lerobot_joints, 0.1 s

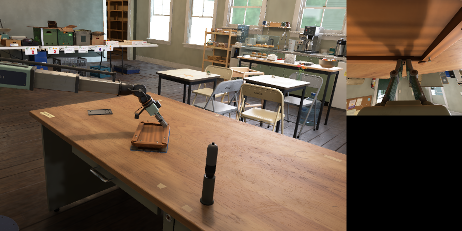R joints 27 82 170 170 -11 -46 18, 864 -449 56, 47 -39 -79, 64 77 1, 8. Torso joints 610. Base. Camera -148 -1502 578, 68 66 -31, 71 -70 6
{"j1.pos": 27.0, "j2.pos": 82.5, "j3.pos": 169.6, "j4.pos": 169.7, "j5.pos": -10.7, "j6.pos": -45.8, "j7.pos": 18.0, "grip.pos": 9, "t1.pos": 610.0, "forward.pos": 0.0, "left.pos": 0.0, "turn_left.pos": 0.0}

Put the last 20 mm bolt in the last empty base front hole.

{"j1.pos": 27.0, "j2.pos": 82.8, "j3.pos": 169.3, "j4.pos": 169.4, "j5.pos": -10.7, "j6.pos": -46.2, "j7.pos": 17.9, "grip.pos": 14, "t1.pos": 610.0, "forward.pos": 0.0, "left.pos": 0.0, "turn_left.pos": 0.0}
